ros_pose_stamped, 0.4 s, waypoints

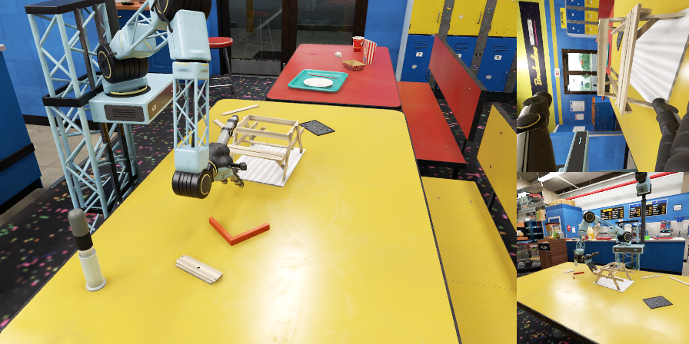R 481 -177 160, 21 97 -8, -2 -8 -100, 152, tips 0 -92 176, 30 125 157, 0 90 178, -30 125 157. Base. Camera 729 -1325 729, -13 86 -49, 99 14 -1
pose: {position: {x: 0.4812, y: -0.1769, z: 0.1600}, orientation: {x: -0.730, y: 0.082, z: -0.072, w: 0.674}}
gripper: {position: 0.1523}
thumb: {thumb_x: 0.0000, thumb_y: -0.0917, thumb_z: 0.1762}
index: {index_x: 0.0303, index_y: 0.1249, index_z: 0.1568}
middle: {middle_x: 0.0000, middle_y: 0.0897, middle_z: 0.1782}
ring: {ring_x: -0.0303, ring_y: 0.1246, ring_z: 0.1571}
base: {forward: 0.0000, left: 0.0000, turn_left: 0.000}

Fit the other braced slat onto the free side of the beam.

pose: {position: {x: 0.4572, y: -0.1500, z: 0.2000}, orientation: {x: -0.739, y: -0.025, z: -0.040, w: 0.672}}
gripper: {position: 0.1289}
thumb: {thumb_x: 0.0000, thumb_y: -0.0765, thumb_z: 0.1760}
index: {index_x: 0.0303, index_y: 0.1250, index_z: 0.1571}
middle: {middle_x: 0.0000, middle_y: 0.0735, middle_z: 0.1779}
ring: {ring_x: -0.0303, ring_y: 0.1249, ring_z: 0.1568}
